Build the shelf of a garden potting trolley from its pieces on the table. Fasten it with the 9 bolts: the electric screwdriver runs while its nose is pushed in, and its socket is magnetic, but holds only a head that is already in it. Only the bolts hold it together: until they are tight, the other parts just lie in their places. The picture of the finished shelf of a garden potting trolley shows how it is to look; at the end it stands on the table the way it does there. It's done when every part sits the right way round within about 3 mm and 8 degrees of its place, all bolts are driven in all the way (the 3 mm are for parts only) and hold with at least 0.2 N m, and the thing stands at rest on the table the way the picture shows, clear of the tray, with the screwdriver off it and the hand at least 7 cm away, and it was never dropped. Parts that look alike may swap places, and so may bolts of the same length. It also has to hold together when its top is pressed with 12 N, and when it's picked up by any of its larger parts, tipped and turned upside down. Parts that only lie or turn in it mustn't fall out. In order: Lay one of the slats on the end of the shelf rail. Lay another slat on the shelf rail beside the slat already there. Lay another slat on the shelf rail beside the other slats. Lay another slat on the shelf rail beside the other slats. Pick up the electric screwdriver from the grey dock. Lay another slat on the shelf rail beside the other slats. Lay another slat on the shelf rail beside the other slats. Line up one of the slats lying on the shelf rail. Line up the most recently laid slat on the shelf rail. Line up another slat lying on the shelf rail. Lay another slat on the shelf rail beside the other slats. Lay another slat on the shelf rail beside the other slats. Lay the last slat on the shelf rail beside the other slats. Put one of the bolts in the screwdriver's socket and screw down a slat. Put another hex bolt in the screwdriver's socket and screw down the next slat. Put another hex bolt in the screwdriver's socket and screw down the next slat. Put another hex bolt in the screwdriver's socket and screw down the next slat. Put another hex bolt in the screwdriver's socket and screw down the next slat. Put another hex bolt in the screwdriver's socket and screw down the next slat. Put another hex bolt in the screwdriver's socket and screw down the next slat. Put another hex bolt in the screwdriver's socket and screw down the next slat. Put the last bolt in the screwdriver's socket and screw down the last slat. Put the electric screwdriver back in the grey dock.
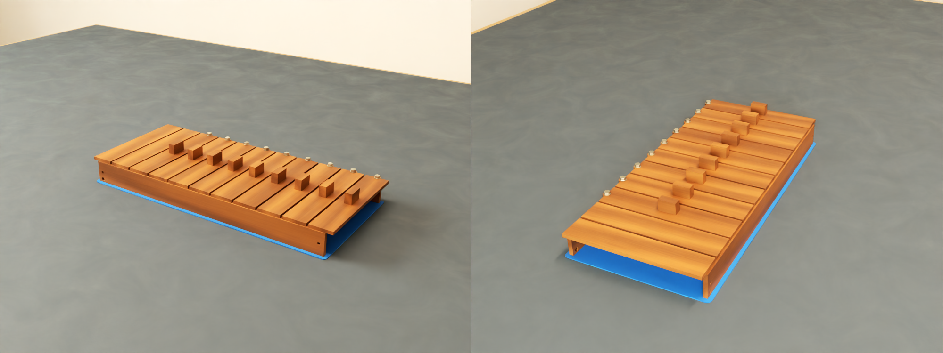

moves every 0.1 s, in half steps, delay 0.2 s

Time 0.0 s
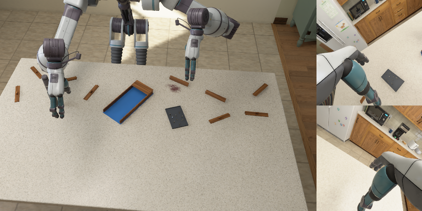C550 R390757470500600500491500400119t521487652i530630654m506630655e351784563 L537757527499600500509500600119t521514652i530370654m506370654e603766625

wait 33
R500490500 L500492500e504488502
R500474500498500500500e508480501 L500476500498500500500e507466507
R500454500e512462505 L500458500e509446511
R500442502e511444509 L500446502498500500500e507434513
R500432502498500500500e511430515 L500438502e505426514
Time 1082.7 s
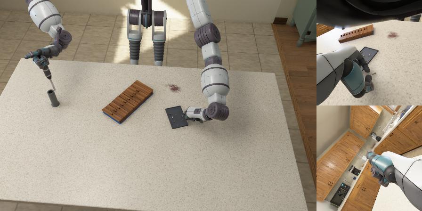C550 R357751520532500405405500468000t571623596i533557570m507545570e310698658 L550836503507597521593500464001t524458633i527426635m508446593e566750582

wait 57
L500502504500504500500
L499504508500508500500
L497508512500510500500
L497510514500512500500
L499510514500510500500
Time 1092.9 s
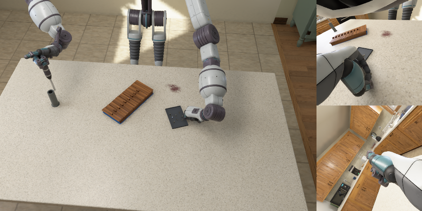C550 R357751520532500405405500468000t571623596i533557570m507545570e310698658 L550840507510598520589500455000t524453633i528431636m508446593e565752583

Lt500500501
Lt500499499i500503498m500500499
Lt500497498i501505497m501500497
Lt500495498i501506497m501500496
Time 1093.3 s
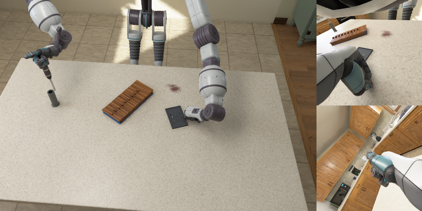C550 R357751520532500405405500468000t571623596i533557570m507545570e310698658 L550840507510598520589500455000t524451633i528434636m508446593e565752583

Lt501495498m500500496
Lm500500496
Lm500500496
Lm500500496
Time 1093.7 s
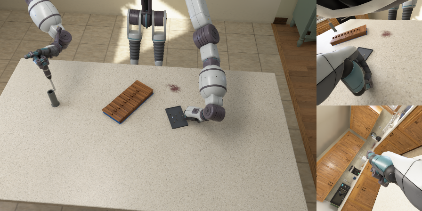C550 R357751520532500405405500468000t571623596i533557570m507545570e310698658 L550840507510598520589500455000t524451633i528435635m509446588e565752583

Lm500500496
Lm500500496
Lm500500496
Lm500499497
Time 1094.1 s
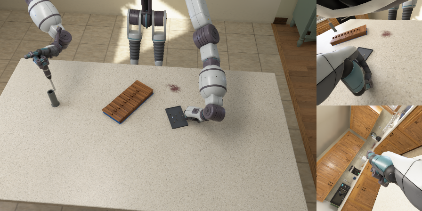C550 R357751520532500405405500468000t571623596i533557570m507545570e310698658 L550840507510598520589500455000t524451633i528435635m509446583e565752583

Lt501496498
Lt501497498i501503498m500499499
Lt501498499
L500496500i500502499m500500501
L500488500t500499499m500500502
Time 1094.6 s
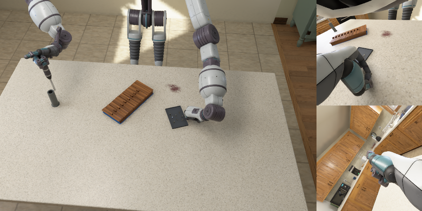C550 R357751520532500405405500468000t571623596i533557570m507545570e310698658 L550840507510598520589500455000t524451633i528435635m509445579e565752583

L500480498m500500503
L498474494m500500503
L495474492m500501503
L498480494i500501500m500501503
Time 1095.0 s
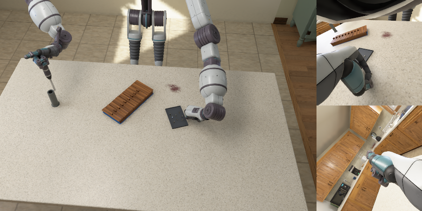C550 R357751520532500405405500468000t571623596i533557570m507545570e310698658 L550838507510598520589500455000t524451633i528435635m509445581e566753584

L500490498
L500496500m500500502
L500498500
hold
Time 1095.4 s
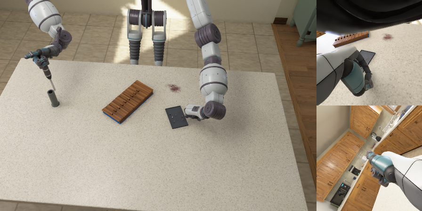C550 R356752520532500405405500468000t571623596i533557570m507545570e310698658 L549834505510598520589500455000t524452633i528435635m509446584e567752584

hold
hold
Lm500500501
Lt500499500
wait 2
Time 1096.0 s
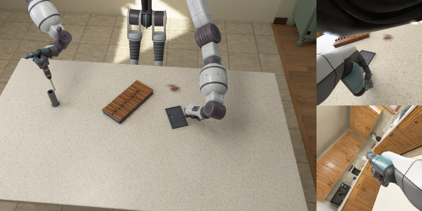C550 R356751520532500405405500468000t571623596i533557570m507545570e310698658 L549833505510598520589500455000t524451633i528435636m509446586e567752584

hold
hold
hold
hold
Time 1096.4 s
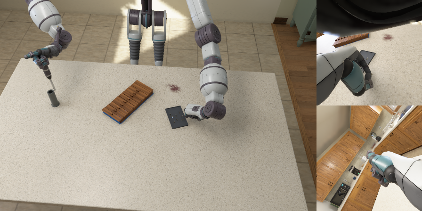C550 R357751520532500405405500468000t571623596i533557570m507545570e310698658 L549833505510598520589500455000t524451633i528435636m509446586e567752584

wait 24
Li500502499
hold
hold
hold
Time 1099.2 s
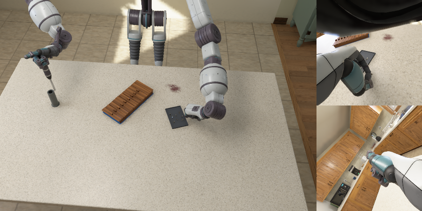C550 R357751520532500405405500468000t571623596i533557570m507545570e310698658 L549834505510598520589500455000t524451633i528435636m509446586e567752584

hold
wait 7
L500496500
L498474502
L496452502504496502500
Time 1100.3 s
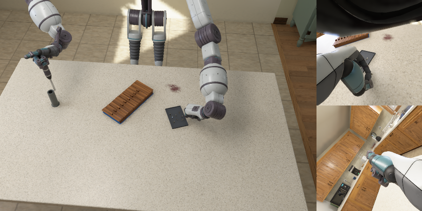C550 R357751520532500405405500468000t571623596i533557570m507545570e310698658 L549834505510598520589500455000t524452633i528436635m509446586e567752584

L491454507511488507500i500501499
L481470512519482512500
L475484516523478514500
R504498500 L475484514525474516500t500498499
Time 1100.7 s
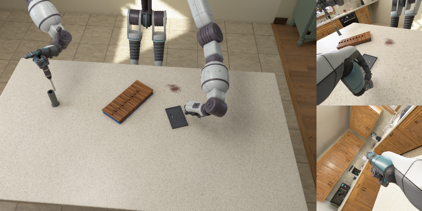C550 R357751520532500405405500468000t571623596i533557570m507545570e310698658 L548825506507597523591503458000t524452633i528436635m509446586e570752585

R522492504502492500500 L477484516525474516500
R547486510502484500500 L477486516525476516500
R570480516502478500500 L477486518525476514500t501498499
R586476519502472500500 L475484518525476514500
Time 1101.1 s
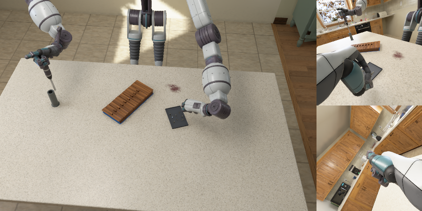C550 R359751521534500406406501466000t571623596i533557570m507545570e310698658 L542822510491591540595520477000t524451633i528436635m509446586e567752584

R594474520502470500500 L477486518523476516500
R596472520502468500500e498492500 L477488518523474516500e514530529
R598474518502468500500 L477490518525474514500
R598472518502468500500 L478490520525474514500
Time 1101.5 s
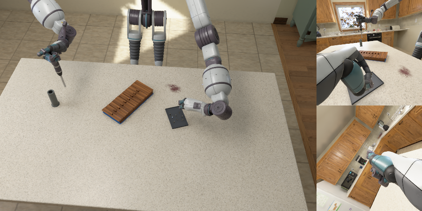C550 R377747525551500414414501449000t571623596i533557570m507545570e309698660 L536818514473580553595533499000t524451633i528436635m509446586e567756586

R598474520502468500500 L476488520523474516500
R596472520502468498500e505494484 L476488522523474516500
R598472520502468500500 L476488522523476516500
R600472520502468500500 L476490522525474516500
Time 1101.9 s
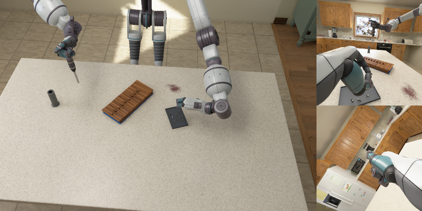C550 R399741529569500427428503431000t571623596i533557570m507545570e310697658 L530814518454566560589540524000t525451633i528436635m509446586e570764595

R598472518500468500500 L476488522526474518500i500501500
R598474518500468500500e511494463 L474490524525474516500
R598476518502468500500 L474488522523474516500
R598474518502468500500 L476488522523474516500
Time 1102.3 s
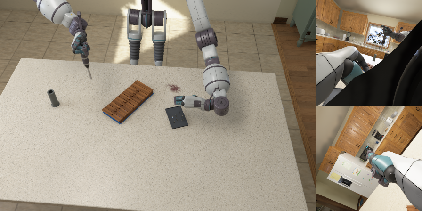C550 R421735534584499445445504416000t571623596i533557570m507545570e311696652 L524810523437549560577543547000t525451633i528436635m509446586e571776607

R600476518502468500500e520494448 L476488524525474516500
R602476517502468500500 L474488524525474516500
R602474515500468500500 L472490524523474516500
R600472514500470500500e531494439 L472488524523474516500
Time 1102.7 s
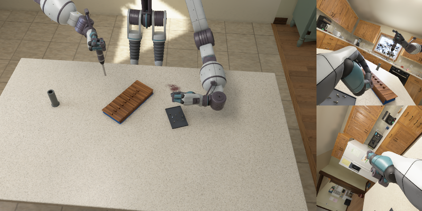C550 R444730539594498466466505406000t571623596i533557570m507545570e315695642 L518807527422530554562540568000t525451633i528436636m509446586e570787623

R598474514502470500500 L472488526526474518500
R598474514500470500500e539498435 L472486526526474518500
R600480514502470502500 L474492528525474516500
R602476515502470502500 L472488524523474516500
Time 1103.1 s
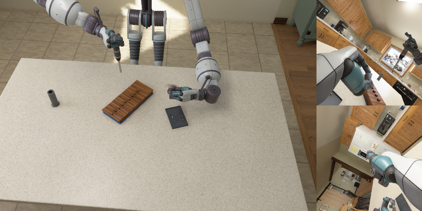C550 R466724543599497489489505401000t571623596i533557570m507545570e321695628 L512803532410512542544532584000t525451633i528436635m509446586e566795640

R602472515500468500500e549520436 L472484522523474516500e473524587
R600476516500470500500 L472488526525474516500
R596476516500472500500 L472488526523474516500e475516588
R590474516500472500500e557580457 L470486527523476514500e493508583
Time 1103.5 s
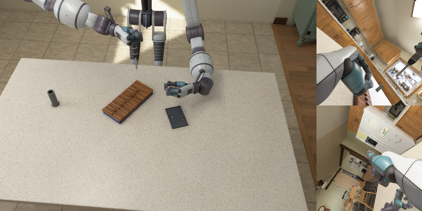C550 R488719548599496512512506401000t571623596i533557570m507545570e331698614 L506799536403495525524519595000t525451633i528436635m509446586e560802659

R571482510500478500500 L472488524521478512500e498504574
R549490504500486500500 L478490520517480513500t500499500e495502563
R534492503500490500500 L479490516515484511500e500498550
R524492502500492500500 L485492513513488507500e507496538
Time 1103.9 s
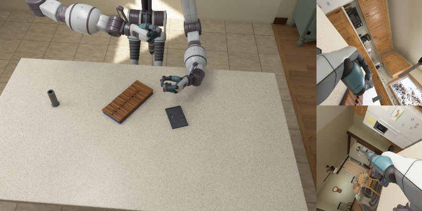C550 R508714552595496532532506406000t571623596i533557570m507545570e344716604 L500796541402482506505503600000t525451633i528436635m509446586e558804677

R516494503 L491496511508492505500e508496525
hold
hold
R498502498
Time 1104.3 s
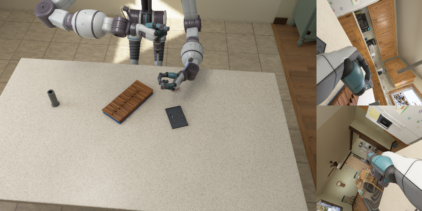C550 R514713553592496538538507408000t571623596i533557570m507545570e350729604 L497794543403477495496494600000t525451633i528436635m509446586e559803685

R498500498498500500500
hold
hold
hold
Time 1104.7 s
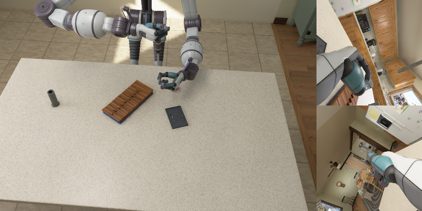C550 R514713553592495538538506408000t571623596i533557570m507545570e351730604 L497794543403476494496493600000t525451633i528436635m509446586e559803685

hold
hold
hold
hold
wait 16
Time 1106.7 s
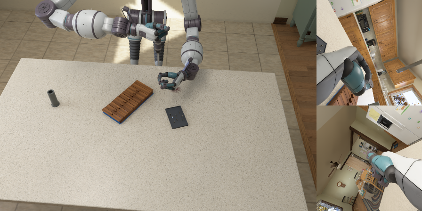C550 R514713553592495538538506408000t571623596i533557570m507545570e351730604 L497794543403476494496493600000t525451633i528436635m509446586e559803685

hold
hold
hold
hold
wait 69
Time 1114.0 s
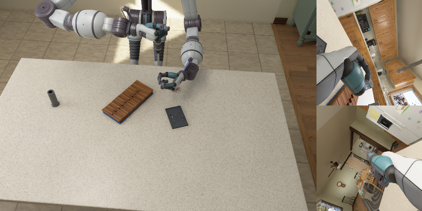C550 R514713553592495538538506408000t571623596i533557570m507545570e351730604 L497794543403476494496493600000t525451633i528436635m509446586e559803685

hold
hold
hold
hold
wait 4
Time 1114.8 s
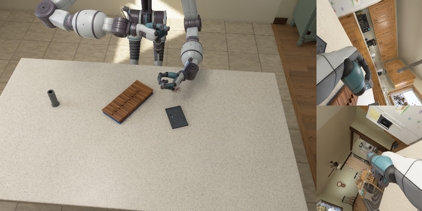C550 R514713553592495538538506408000t571623596i533557570m507545570e351730604 L497794543403476494496493600000t525451633i528436635m509446586e559803685

hold
hold
hold
hold
hold
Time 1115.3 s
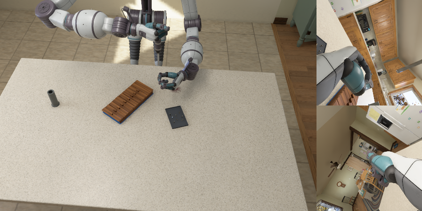C550 R514713553592495538538506408000t571623596i533557570m507545570e351730604 L497794543403476494496493600000t525451633i528436635m509446586e559803685

hold
hold
hold
hold
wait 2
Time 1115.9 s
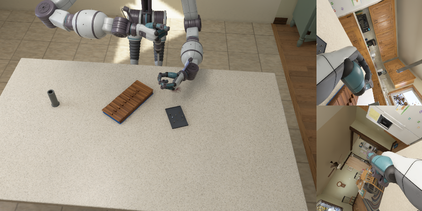C550 R514713553592495538538506408000t571623596i533557570m507545570e351730604 L497794543403476494496493600000t525451633i528436635m509446586e559803685

hold
hold
hold
hold
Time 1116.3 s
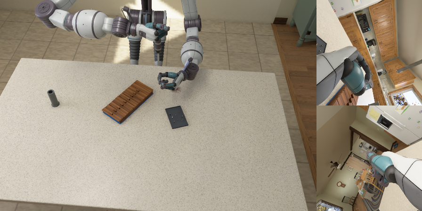C550 R514713553592495538538506408000t571623596i533557570m507545570e351730604 L497794543403476494496493600000t525451633i528436635m509446586e559803685

hold
hold
hold
hold
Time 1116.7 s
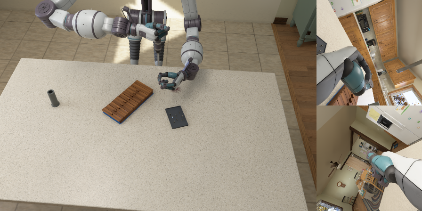C550 R514713553592495538538506408000t571623596i533557570m507545570e351730604 L497794543403476494496493600000t525451633i528436635m509446586e559803685

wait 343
R488502497498504502500
R473504494498508502500
R463504495498510502500
R460506497500510502500e458406502
R449508494500512502500e456390508
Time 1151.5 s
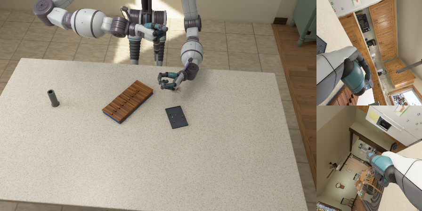C550 R511713552594496535535505407000t571623596i533557570m507545570e348726605 L497794543403476494496493600000t525451633i528436635m509446586e559803685

R437516487500518504500
R427512488498520504500 Li500502499
R416518485498522504500
R408520486498526504500
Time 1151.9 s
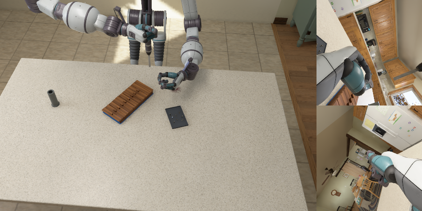C550 R500715550597495525525505403000t571623596i533557570m507545570e338704607 L497794543403476494496493600000t525451633i528436635m509446586e559803685

R402518486498528504500
R402518486498528504500 Lt500498499
R404520484498526504500
R406518484500526504500
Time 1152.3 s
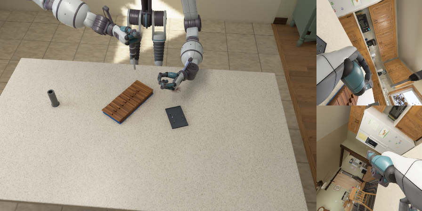C550 R481720546600497505506505400000t571623596i533557570m507545570e328695618 L497794543403476494496493600000t525451633i528436635m509446586e559803685

R406518484500528502500
R406520486498528502500
R406520486498528504500
R404520486500528504500e474494554
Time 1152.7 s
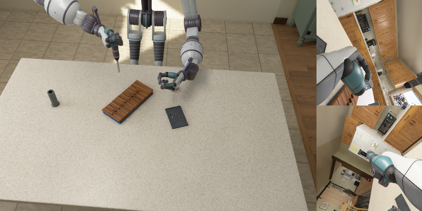C550 R459724541599498484485505401000t571623596i533557570m507545570e319693632 L497794543403476494496493600000t524451633i528436635m509446586e559803685

R406518484500528502500
R406518482500528502500
R406514482498528502500
R406520482498528504500e489496541
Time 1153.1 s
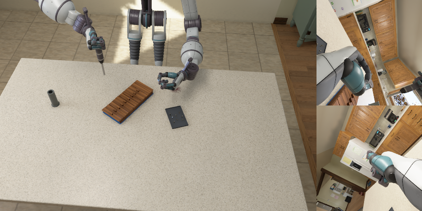C550 R438729537593500464464504407000t571623596i533557570m507545570e313693645 L497795543403476494496493600000t524451633i528436635m509446586e560804686

R406522482500530502500
R408516484500530502500
R408524484500528504500
R406520480500528502500
